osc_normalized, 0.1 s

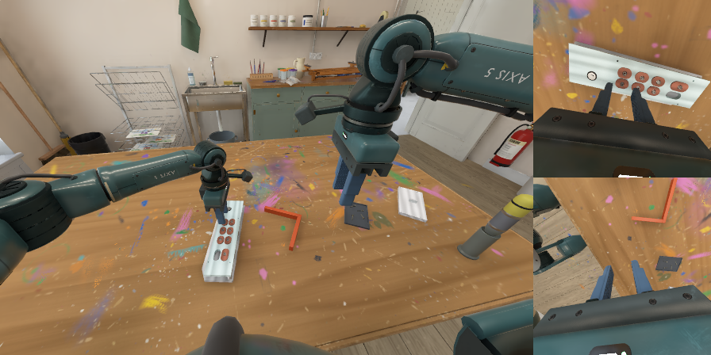R 342 -198 1043, 1 1 -100, 98 -20 1, 33. L 525 45 828, 0 -1 -100, -98 18 0, 34. Base. Camera 115 -16 1263, 79 -15 -60, -18 -98 0

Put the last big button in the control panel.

[0.000, 0.000, 0.000, 0.000, 0.000, 0.000, 0.41, -0.018, 0.068, 0.053, -0.002, -0.001, 0.026, 0.10, 0.000, 0.000, 0.000]
